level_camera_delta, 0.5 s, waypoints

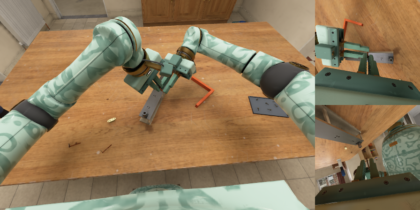R 23 367 307, -54 45 -71, 73 -15 -66, 13. L 1 341 295, 38 90 22, -59 42 -69, 6. Base. Camera 516, 0 84 54, 100 0 0

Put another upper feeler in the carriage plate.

R540497510506498499500 L488515523482488507494 B500500500
